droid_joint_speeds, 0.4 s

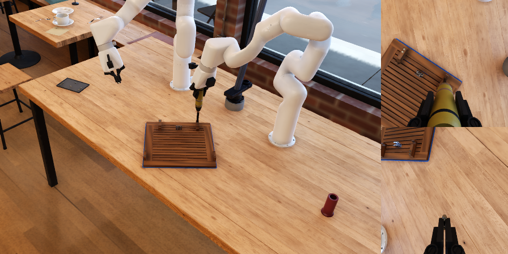R joints -41 -1 12 134 27 65 -97, 420 -428 145, -1 48 -88, 79 -53 -30, 2. L joints 28 -18 24 141 24 48 115, 281 -12 199, -4 -24 -97, -98 20 0, 33. Camera 1456 942 1137, -61 -52 -60, -68 73 6

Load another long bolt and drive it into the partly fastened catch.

[0.14, -0.14, 0.05, 0.19, 0.18, 0.04, -1.13, 1.00, 0.00, 0.00, 0.00, 0.00, 0.00, 0.00, 0.00, 1.00]
